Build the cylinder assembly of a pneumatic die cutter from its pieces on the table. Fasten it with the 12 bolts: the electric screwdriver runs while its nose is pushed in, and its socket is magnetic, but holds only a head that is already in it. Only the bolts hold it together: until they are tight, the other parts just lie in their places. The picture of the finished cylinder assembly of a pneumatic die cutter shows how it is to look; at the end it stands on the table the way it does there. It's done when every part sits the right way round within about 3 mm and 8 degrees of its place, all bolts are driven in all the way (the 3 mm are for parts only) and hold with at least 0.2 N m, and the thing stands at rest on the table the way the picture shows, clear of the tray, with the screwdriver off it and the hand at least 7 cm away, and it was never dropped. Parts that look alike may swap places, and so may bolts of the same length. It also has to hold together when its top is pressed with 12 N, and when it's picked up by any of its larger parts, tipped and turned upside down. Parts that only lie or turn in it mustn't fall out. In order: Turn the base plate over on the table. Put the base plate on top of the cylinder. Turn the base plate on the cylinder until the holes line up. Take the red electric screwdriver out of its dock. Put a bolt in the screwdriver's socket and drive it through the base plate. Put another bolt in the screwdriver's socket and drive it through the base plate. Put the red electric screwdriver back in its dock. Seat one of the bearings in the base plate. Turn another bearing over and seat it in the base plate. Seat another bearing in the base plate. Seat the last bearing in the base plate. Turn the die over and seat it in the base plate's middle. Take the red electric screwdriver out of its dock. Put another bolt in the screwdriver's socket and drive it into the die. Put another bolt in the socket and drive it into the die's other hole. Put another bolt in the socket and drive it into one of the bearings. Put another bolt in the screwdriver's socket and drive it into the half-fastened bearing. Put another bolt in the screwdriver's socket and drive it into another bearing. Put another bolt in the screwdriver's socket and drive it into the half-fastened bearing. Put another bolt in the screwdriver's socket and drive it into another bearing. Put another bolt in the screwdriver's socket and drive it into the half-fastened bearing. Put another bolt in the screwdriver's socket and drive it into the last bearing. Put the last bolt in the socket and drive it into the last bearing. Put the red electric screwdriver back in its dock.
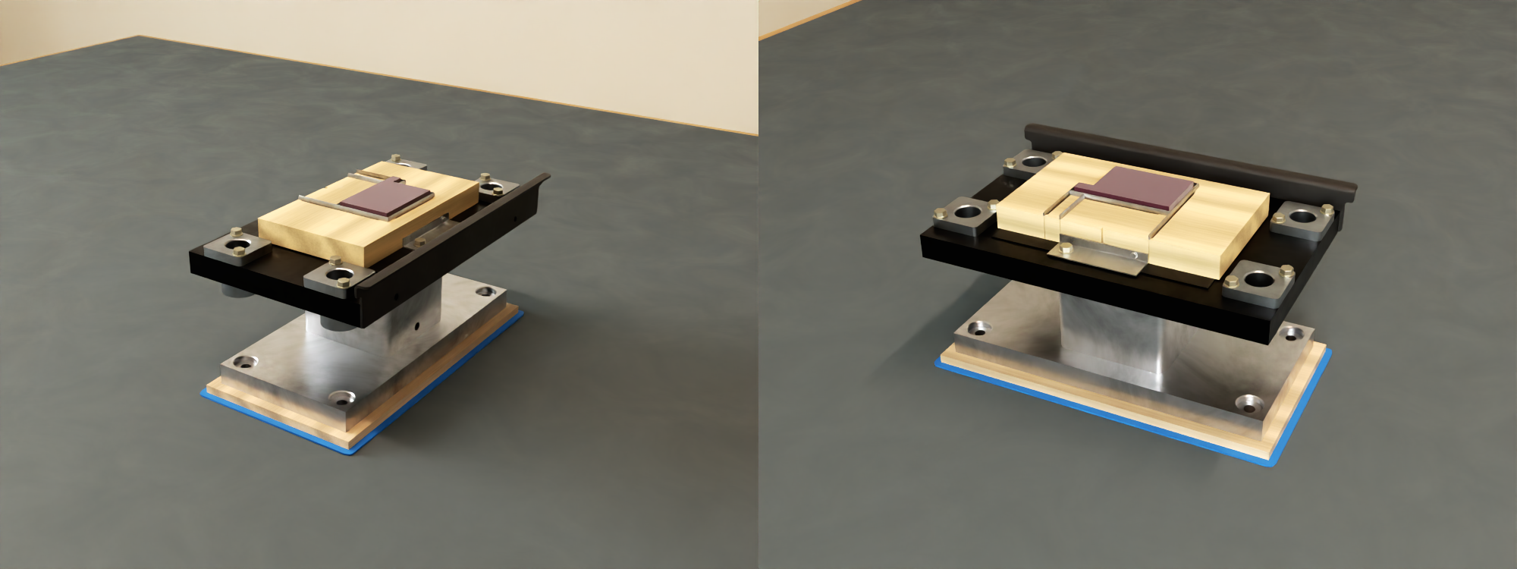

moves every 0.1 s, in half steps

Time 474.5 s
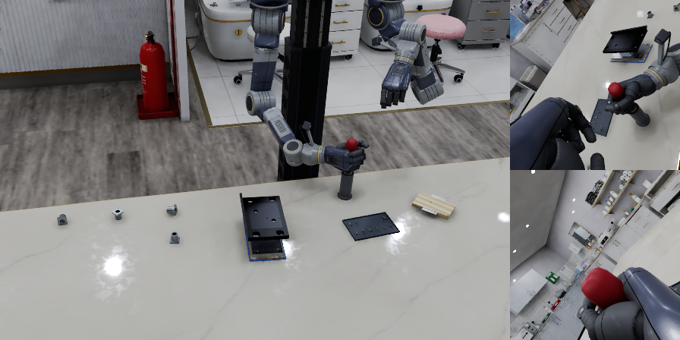C535 R594744639595489530529490405000t535562603i520535571m505536568r491532563l478531561e510749720 L608717658500600500547500588006t518468606i518438608m507456574r490460566l479461560e655727713

R501504499m500508491
R501504501
R499504504
R497502506r500509491
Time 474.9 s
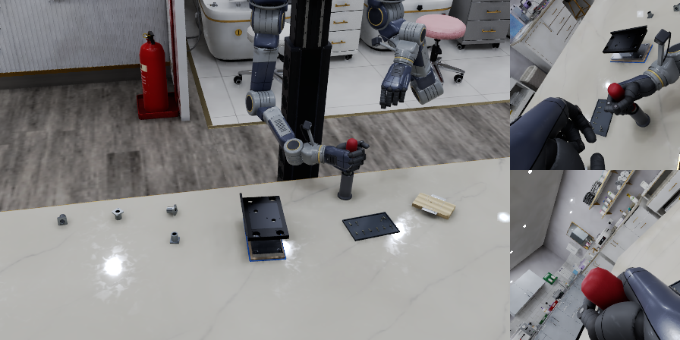C535 R594744639595489529528490404000t535562603i520535571m505536568r491532563l478531561e510749721 L608717658500600500547500588006t518468606i518438608m507456574r490460566l479461560e655727713

R497502506
R497502506
hold
Rm501508491r499509491
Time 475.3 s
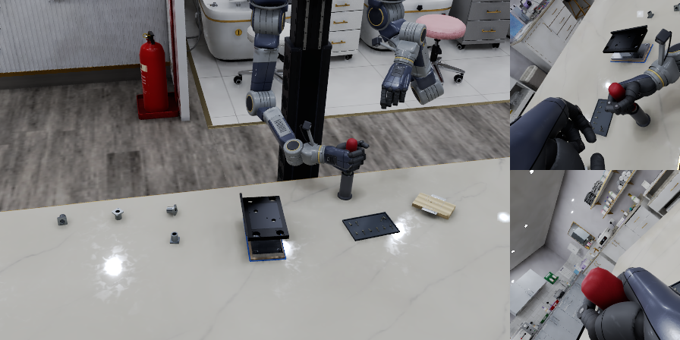C535 R594744639595489530529490405000t535562603i520535571m505536568r491532563l478531561e510749721 L608717658500600500547500588006t518468606i518438608m507456574r490460566l479461560e655727713

hold
hold
Re525502511
R499504504t499501501i501503498m500502499r499503497l500504496
Rt499490509i500499515m499501509r499501502l500504497
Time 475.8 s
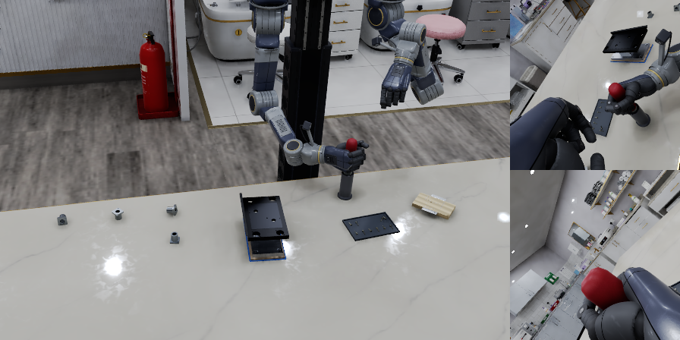C535 R594744639595489530529489405000t535562604i520535571m506536569r491532564l478531561e513749722 L608717658500600500547500588006t518468606i518438608m507456574r490460566l479461560e655727713

Rt496468521i501518545m499515538r499504525l500501509
R499504504t486446520i502553553m499545552r498526550l498512534
Rt485445511i503564537m499566543r497560553l494546545
Rt485460501i500548509m499554519r498569531l492565530
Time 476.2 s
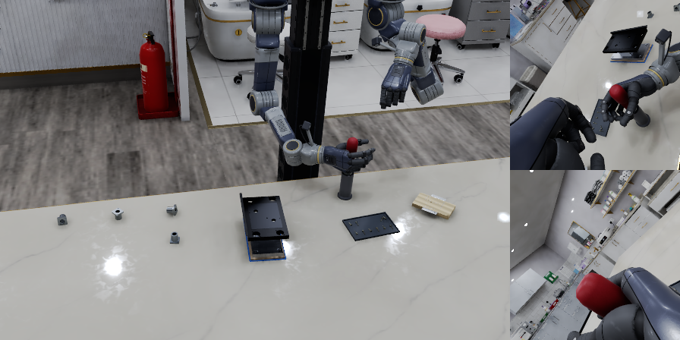C535 R594745639595490530529490405052t525512627i522582628m504576623r488557615l476545598e513749722 L608717658500600500547500588006t518468606i518438608m507456574r490460566l479461560e655727713

Rt491477496i499521497m500522502l495557506
Rt494488497i499510497m500510499r500519498l501528495
Rm500506499r500507498l503509496
Rl501505497
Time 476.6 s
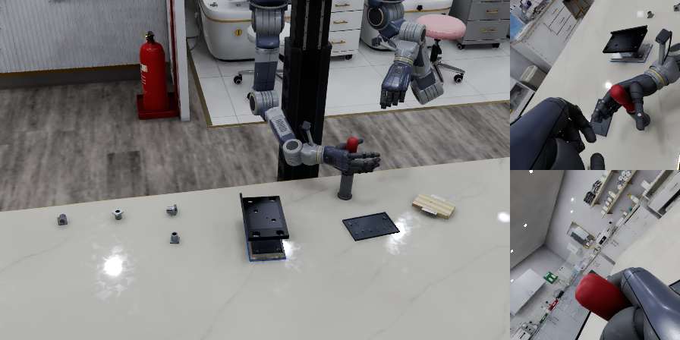C535 R594745639595490529528490405096t515489623i521603625m504604625r488605622l471601604e513749722 L608717658500600500547500588006t518468606i518438608m507456574r490460566l479461560e655727713

Rt500499500
R499500504l499504498
R497502503
R492502500
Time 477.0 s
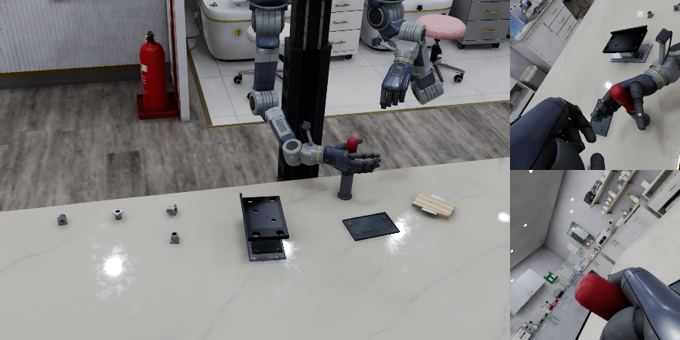C535 R593745639595490529529490405096t515487623i521605624m504606625r488607622l472604603e513749722 L608717658500600500547500588006t518468606i518438608m507456574r490460566l479461560e655727713

R483502497
R469500491
R458500486
R449502483
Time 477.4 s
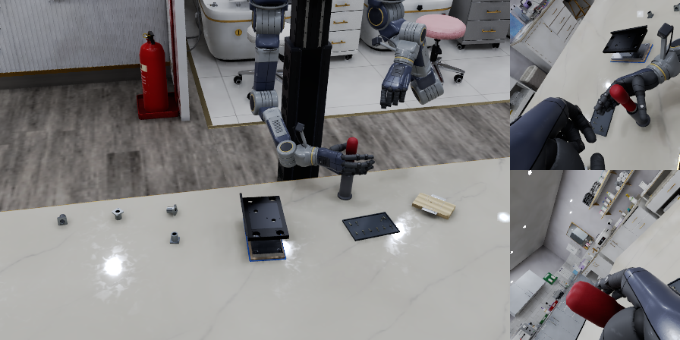C535 R587746637595489529528491404096t515488623i521605624m504606625r488607622l472604602e513749722 L608717658500600500547500588006t518468606i518438608m507456574r490460566l479461560e655727713

R445506484
R441508483
R435510483
R435508483
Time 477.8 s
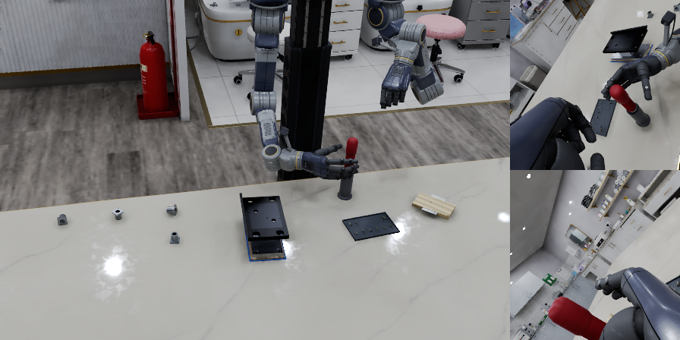C535 R575748633595489529528491404096t515488623i521605624m504606625r488607622l472604602e512749720 L608717658500600500547500588006t518468606i518438608m507456574r490460566l479461560e655727713

R442506484
R456504487
R473500493
R486498497
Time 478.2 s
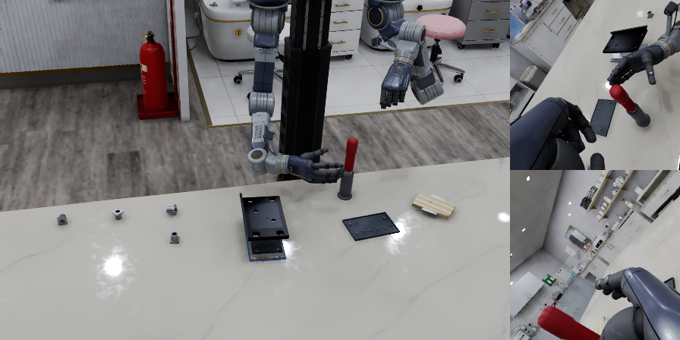C535 R565748630595489529528491404096t515488623i521605624m504606625r488607622l472604602e511748717 L608717658500600500547500588006t518468606i518438608m507456574r490460566l479461560e655727713

hold
hold
hold
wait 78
R500496503
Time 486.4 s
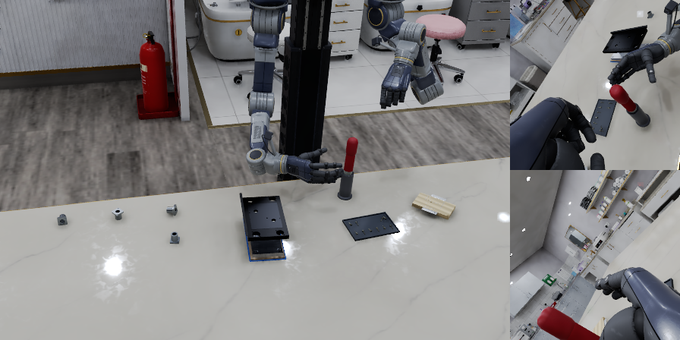C535 R564748630595489529528491404096t515488623i521605624m504606625r488607622l472604602e511748716 L608717658500600500547500588006t518468606i518438608m507456574r490460566l479461560e655727713

R501488501
R503480503
R503472503
R501472504
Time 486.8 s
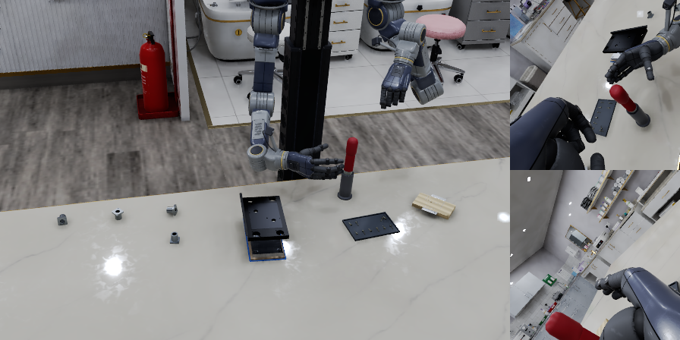C535 R565744630595489529528490405096t515488623i521605624m504606625r488607622l472604602e511748717 L608717658500600500547500588006t518468606i518438608m507456574r490460566l479461560e655727713

R497474503
R496480501
hold
hold
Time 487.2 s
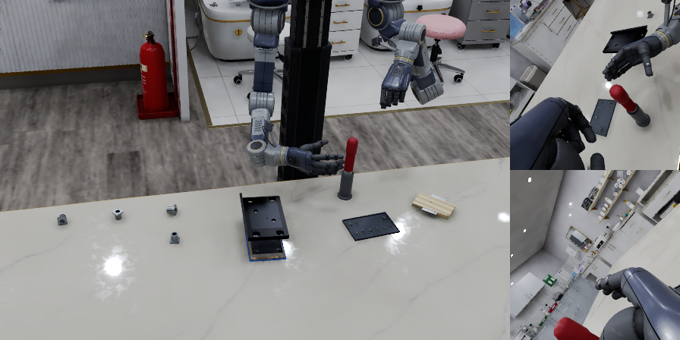C535 R564741630595489529528491404096t515488623i521605624m504606625r488607622l472604602e511748718 L608717658500600500547500588006t518468606i518438608m507456574r490460566l479461560e655727713

hold
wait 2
B500499500
B500494500
B499487500
